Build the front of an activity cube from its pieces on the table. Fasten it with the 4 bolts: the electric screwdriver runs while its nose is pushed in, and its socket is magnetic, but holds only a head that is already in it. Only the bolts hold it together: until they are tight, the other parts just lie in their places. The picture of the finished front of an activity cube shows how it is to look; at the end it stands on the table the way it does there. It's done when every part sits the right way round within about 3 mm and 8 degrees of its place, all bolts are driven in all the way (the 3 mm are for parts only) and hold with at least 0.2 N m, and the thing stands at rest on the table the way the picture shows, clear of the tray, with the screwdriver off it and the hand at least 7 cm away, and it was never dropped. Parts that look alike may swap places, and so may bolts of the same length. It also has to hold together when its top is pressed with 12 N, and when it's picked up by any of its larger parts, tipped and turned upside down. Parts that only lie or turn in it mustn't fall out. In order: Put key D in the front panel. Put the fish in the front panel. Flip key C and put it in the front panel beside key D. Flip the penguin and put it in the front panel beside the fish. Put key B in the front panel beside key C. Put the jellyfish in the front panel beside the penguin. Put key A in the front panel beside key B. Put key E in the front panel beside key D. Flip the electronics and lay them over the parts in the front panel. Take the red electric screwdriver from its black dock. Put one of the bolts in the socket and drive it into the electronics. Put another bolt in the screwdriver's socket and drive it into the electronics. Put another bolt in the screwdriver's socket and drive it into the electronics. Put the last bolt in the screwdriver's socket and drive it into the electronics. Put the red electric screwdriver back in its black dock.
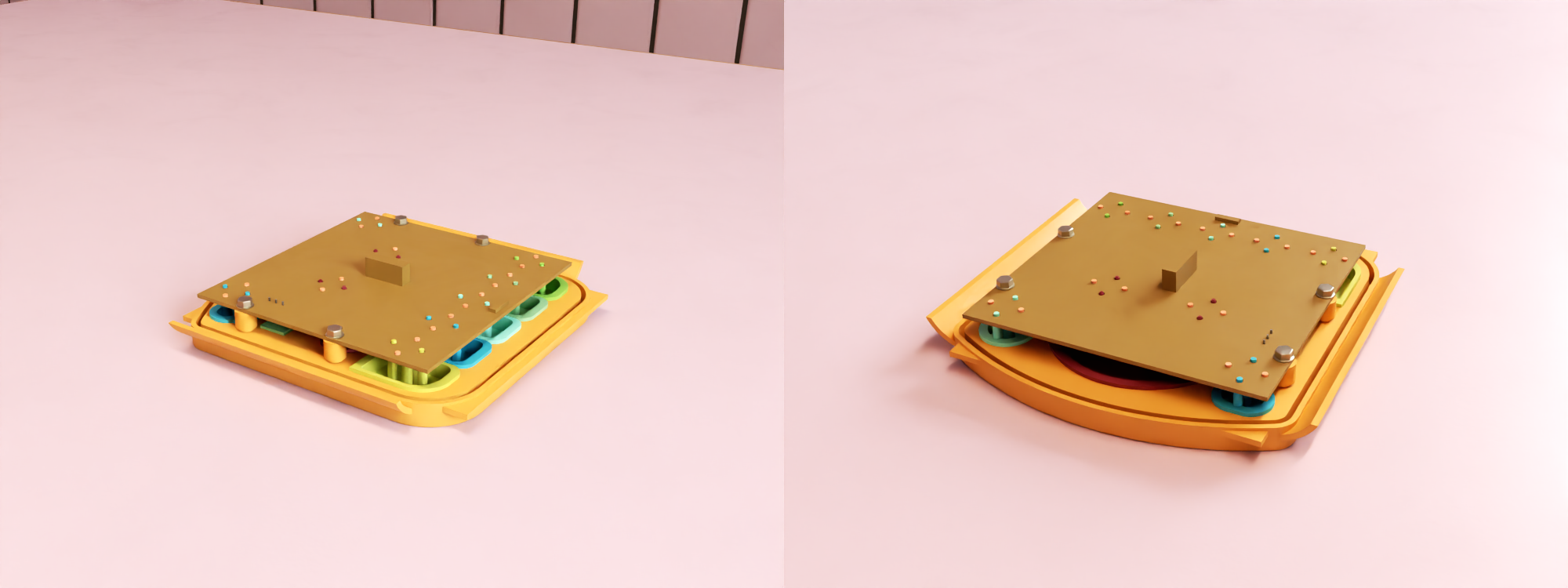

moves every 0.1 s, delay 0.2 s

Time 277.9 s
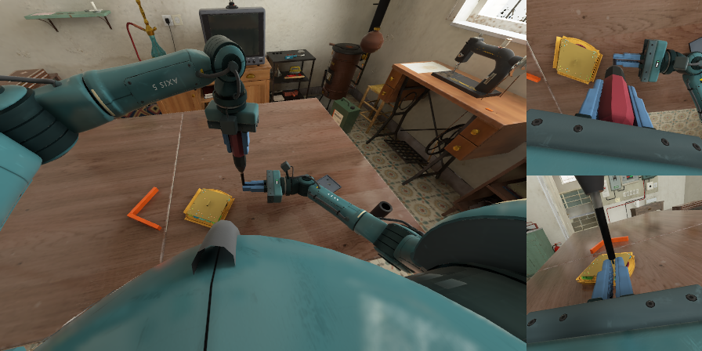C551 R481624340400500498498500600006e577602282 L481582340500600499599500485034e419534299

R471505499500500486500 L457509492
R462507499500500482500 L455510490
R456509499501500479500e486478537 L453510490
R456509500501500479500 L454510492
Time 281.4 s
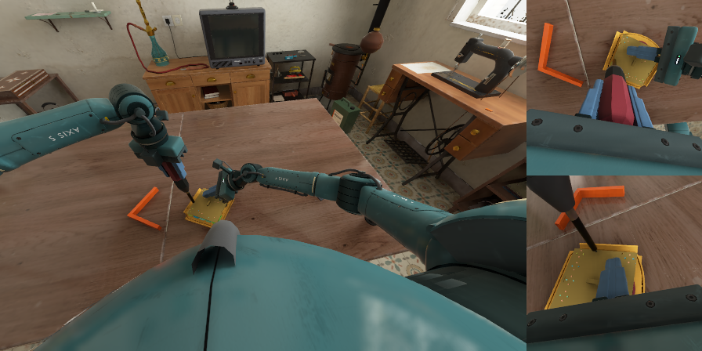C551 R445638339417556498498500600000e555586307 L436598332500600501599500485034e384543277

hold
L500501500
L500501500
L500502500
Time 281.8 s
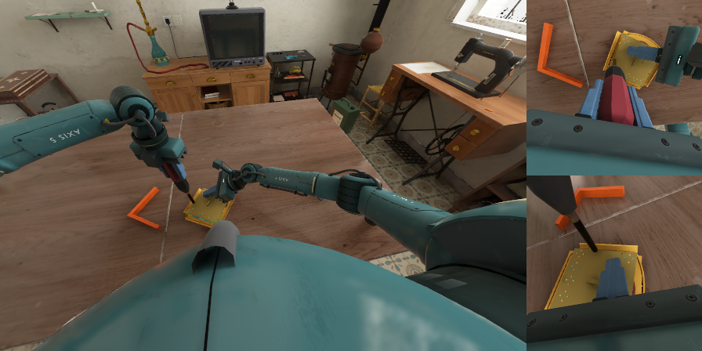C551 R445638339417556498498500600000e555586307 L436599331500600501599500485034e384543276

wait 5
Le502516499
hold
L499503501
L499503501
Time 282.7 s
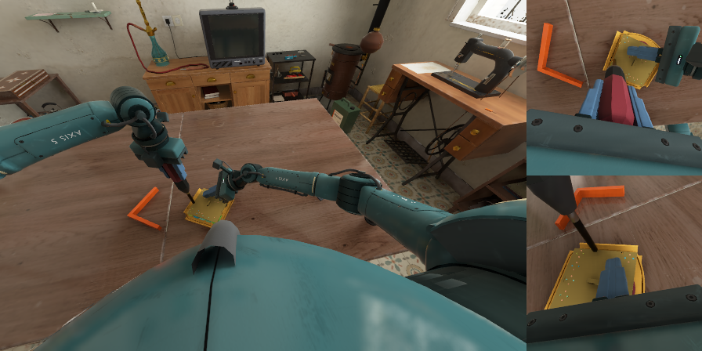C551 R445638340417556498498500600000e555586307 L436600331500600501599500485034e384546276

hold
L500503500
hold
L500504501
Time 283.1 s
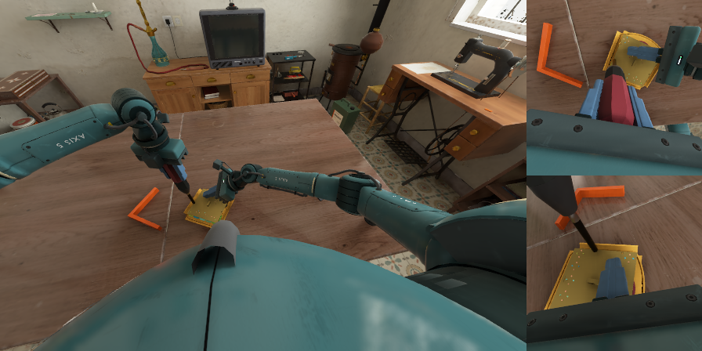C551 R445638340417556498498500600000e555586307 L436600332500600501599500485034e384548276

hold
hold
hold
L499503500
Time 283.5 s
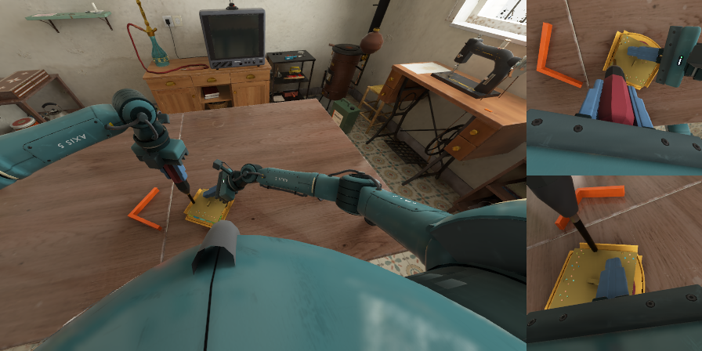C551 R445638340417556498498500600000e555586307 L436601332500600501599500485034e385548276

hold
L500504501
L500504501
hold
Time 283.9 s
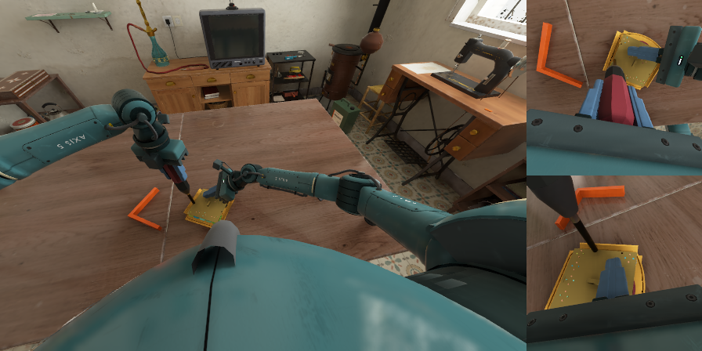C551 R445638340417556498498500600000e555586307 L436601331500600501599500485034e384548276

hold
hold
hold
L499504500
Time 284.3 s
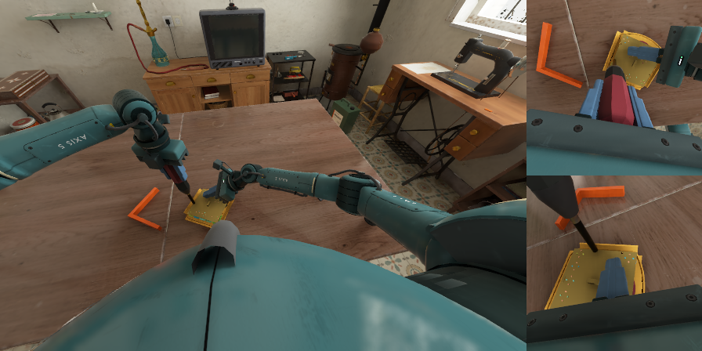C551 R445638340417556498498500600000e555586307 L436601332500600501599500485034e384548276

hold
hold
L500504501
hold
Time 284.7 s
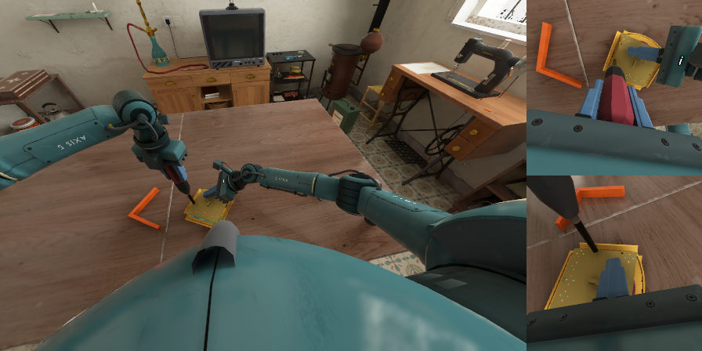C551 R445638340417556498498500600000e555586307 L436601331500600501599500485034e384548276

hold
hold
hold
hold
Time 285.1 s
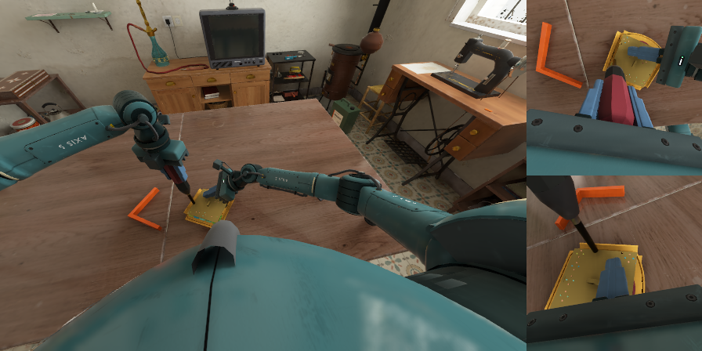C551 R445638340417556498498500600000e555586307 L436601332500600501599500485034e384548276

hold
hold
Le503519498
hold
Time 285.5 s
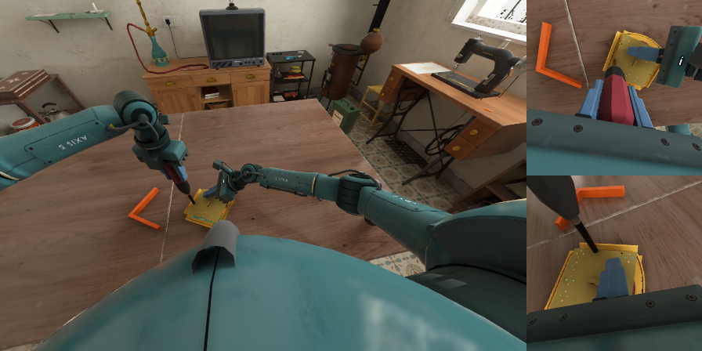C551 R445638340417556498498500600000e555586307 L436601332500600501599500485034e384548276

L499505500
hold
hold
hold
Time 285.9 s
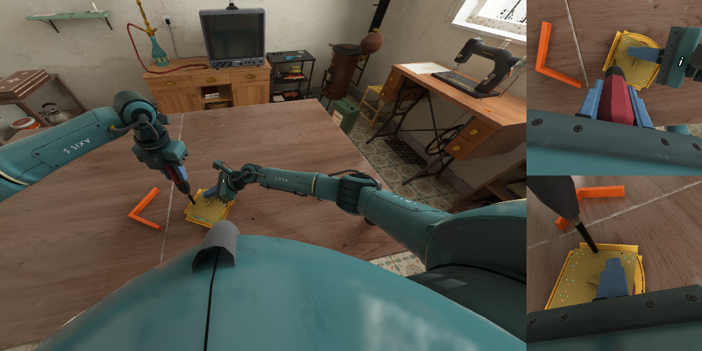C551 R445638340417556498498500600000e555586307 L436601331500600501599500486034e385553276

L500504501
hold
hold
hold
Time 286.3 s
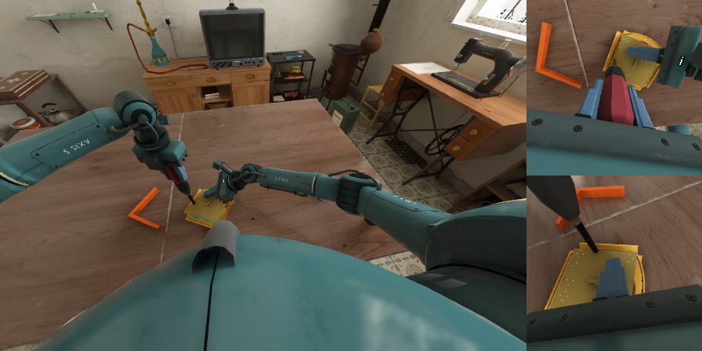C551 R445638340417556498498500600000e554586307 L436602332500600501599500485034e385553276

hold
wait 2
R502507500500500498514
R502507500500500498508 L500502500
L500501500
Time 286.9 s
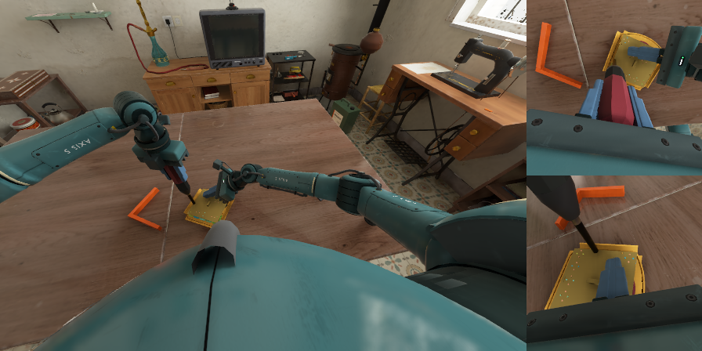C551 R445638340417556498498500600000e555586307 L436602332500600501599500485034e385553276

L499499501
L499496501
L499493501
L500489501
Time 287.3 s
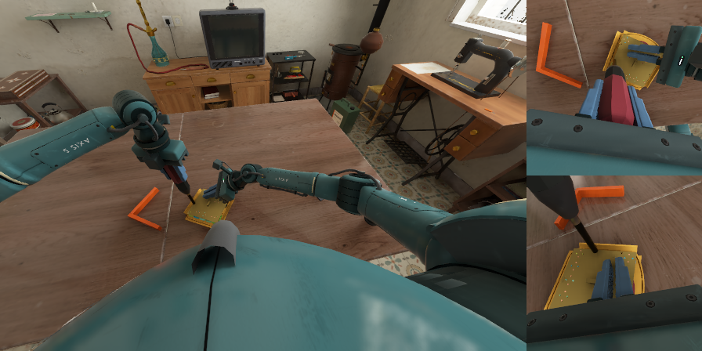C551 R445638340417556498498499600006e555586307 L436601331500600501599500485034e385553276

R502506499 L500486500
R502504499 L501488500
R502500499 L500490501
R501497499 L500492501
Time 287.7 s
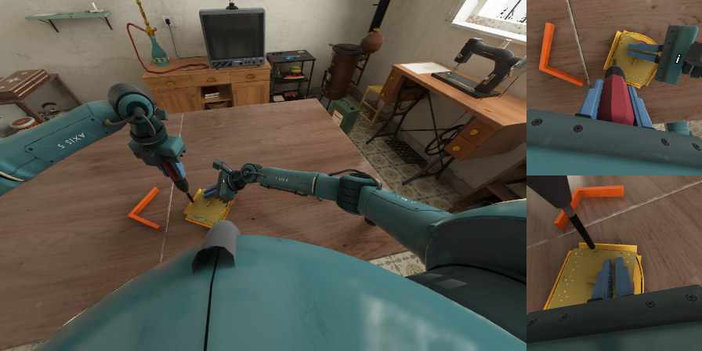C551 R445638340417556499498499600006e555586307 L436597331500600501599500485034e385551276

R501494500 L501494500
R500493500 L501495500
R500496500
hold
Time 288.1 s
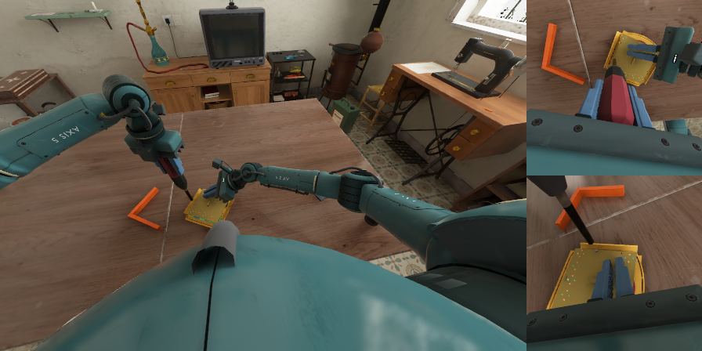C551 R446637339418557498498500600006e556585308 L436594331500600501599500485034e385550276

hold
hold
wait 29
R505497500
R511493500499501500500
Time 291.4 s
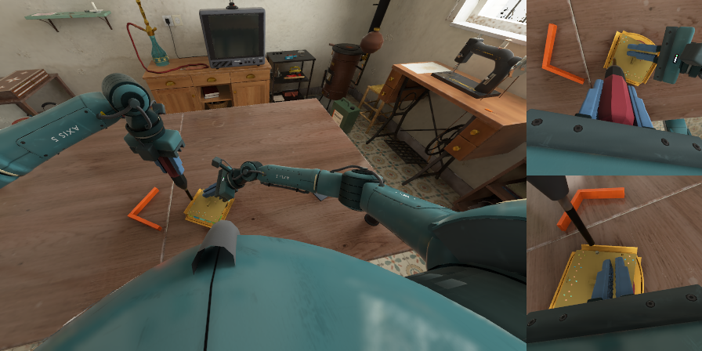C551 R446636339418557498498500600006e556584309 L436594331500600501599500485034e385550276

R520490501495504498500
R529488503490508496500
R535488505483514494500
R538491505477519492500
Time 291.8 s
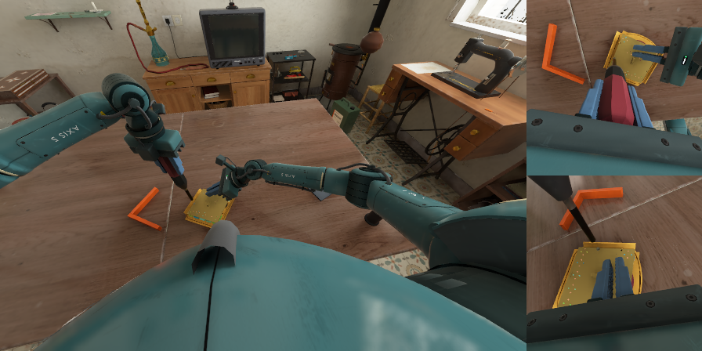C551 R450633339419558498500503600006e561582310 L436594331500600501599500485034e385550276

R538494506475522491500
R537496506475524491500
R536497505475524491500
R536498506476525491500
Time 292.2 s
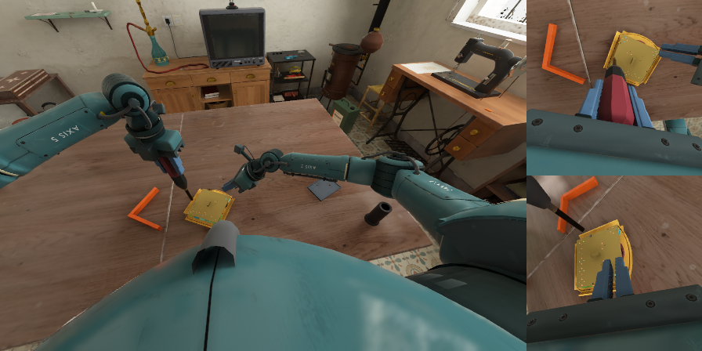C551 R467629342425567500528531591006e575575312 L436594331500600501599500485034e385550276

R535499506477525491500
R536500506478526491500
R537500506479527491500
R537500506480528491500
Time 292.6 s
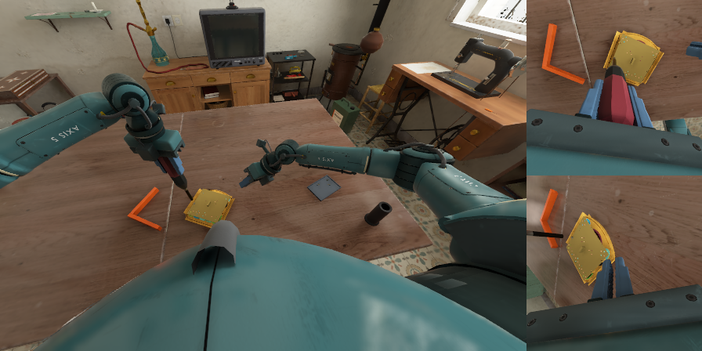C551 R482628344435576500563553557006e584569312 L436594331500600501599500485034e385550276

R537500506481529491500
R536501505482529491500
R536502505483530491500
R536502506484530491500
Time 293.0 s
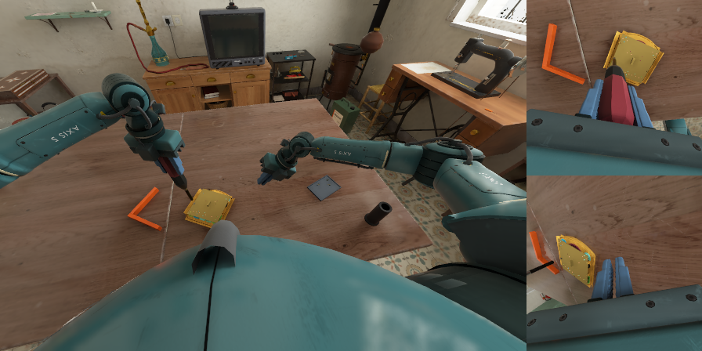C551 R499628347446584501584553508006e592565310 L436594331500600501599500485034e385550276

R537503506485531491500
R537503506487531491500
R536502505488532491500
R536502506488532491500
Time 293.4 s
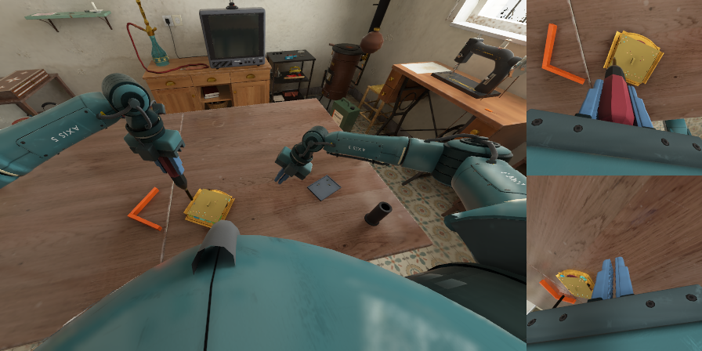C551 R515629349459591501582538458006e598561307 L436594331500600501599500485034e385550276

R537503506490532492500
R537503506491533491500
R537502505492533491500
R537502506493534491500
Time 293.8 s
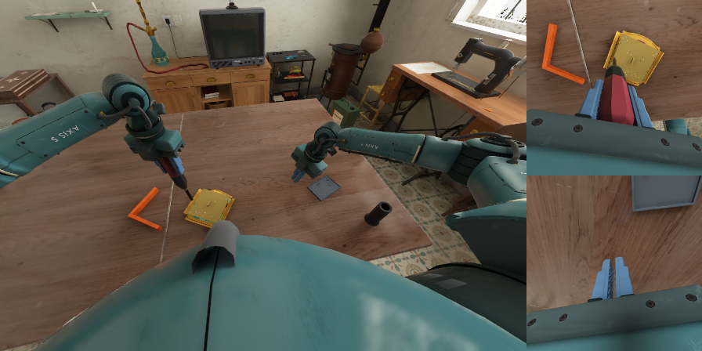C551 R531630352472596502555517418006e603558304 L436594331500600501599500485034e385550276

R538503507494535491500
R537503507496534492500e507493497
R535503506497532492500
R531503504497529492500
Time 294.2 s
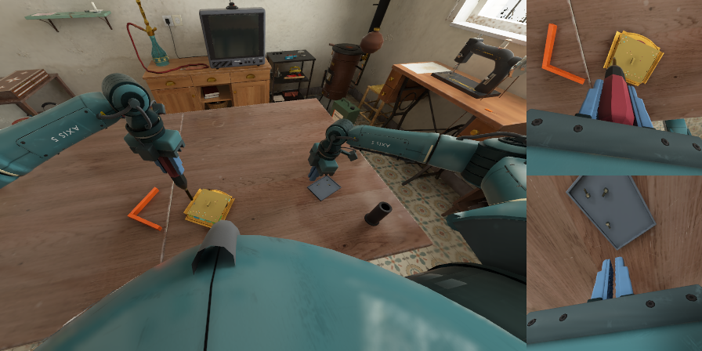C551 R547632355486599502508503400006e606557302 L436594331500600501599500485034e385550276

R525506503498523494500
R518511502498516496500
R511513501499510497500
R504513500
